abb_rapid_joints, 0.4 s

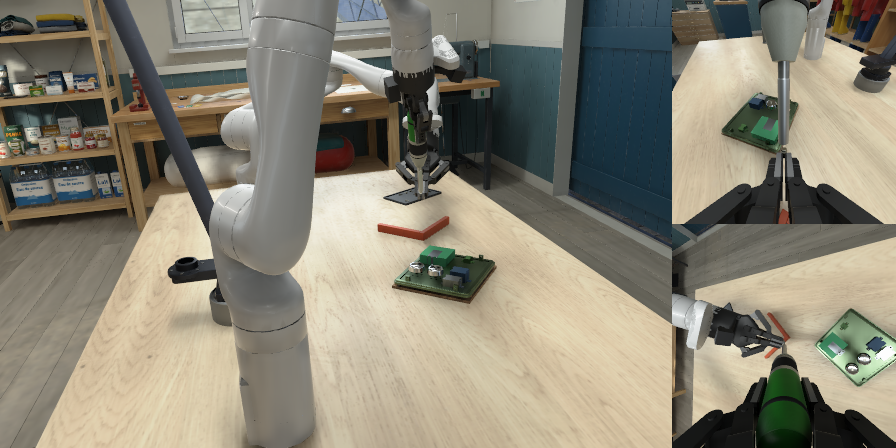R joints 32 18 -21 95 -3 41 -49, 387 110 1059, 17 44 -88, 4 -90 -44, 37. L joints -54 79 -80 100 25 64 86, 427 219 896, -28 -76 -58, -94 34 0, 2. Camera 71 -945 1265, 12 93 -34, 99 -16 -7
T_ROB_R: MoveAbsJ [31.6,17.9,-21.4,95.3,-3.4,41.1,-48.7], vmax, fine, tool0;
T_ROB_R: g_MoveTo 37.2;
T_ROB_L: MoveAbsJ [-54.2,79.0,-80.1,100.2,24.8,63.9,85.6], vmax, fine, tool0;
T_ROB_L: g_MoveTo 2.0;

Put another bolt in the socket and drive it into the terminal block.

T_ROB_R: MoveAbsJ [31.4,17.8,-21.5,95.3,-3.5,41.0,-48.6], vmax, fine, tool0;
T_ROB_R: g_MoveTo 28.3;
T_ROB_L: MoveAbsJ [-53.9,78.0,-80.3,100.8,24.8,63.2,84.9], vmax, fine, tool0;
T_ROB_L: g_MoveTo 0.0;
